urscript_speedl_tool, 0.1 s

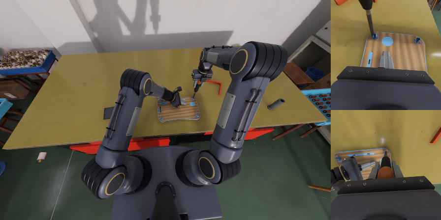R 220 558 525, -1 100 2, 100 0 9, 34. L 147 691 472, 77 64 7, 9 0 -100, 0. Base. Camera 717, 0 86 51, 100 0 0

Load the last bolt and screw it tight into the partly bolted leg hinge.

speedl(in_tool([-0.001, -0.002, 0.012, 0.00, 0.00, 0.00]), a=5) # right
rq_move(199) # right
speedl(in_tool([0.000, 0.000, 0.000, 0.00, 0.00, 0.00]), a=5) # left
rq_move(252) # left
set_base([0.000, 0.000, 0.00])
